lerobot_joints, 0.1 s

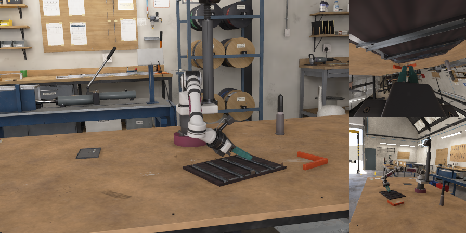R joints 10 77 49 -95 -109 -82, 472 101 59, -24 82 -52, -96 -12 26, 6. Camera 1698 -378 447, -97 17 -18, 18 98 -3
{"j1.pos": 10.5, "j2.pos": 77.1, "j3.pos": 49.5, "j4.pos": -95.2, "j5.pos": -109.4, "j6.pos": -81.7, "grip.pos": 8}

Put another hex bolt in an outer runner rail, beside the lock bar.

{"j1.pos": 6.9, "j2.pos": 80.5, "j3.pos": 44.6, "j4.pos": -91.5, "j5.pos": -109.5, "j6.pos": -87.6, "grip.pos": 0}
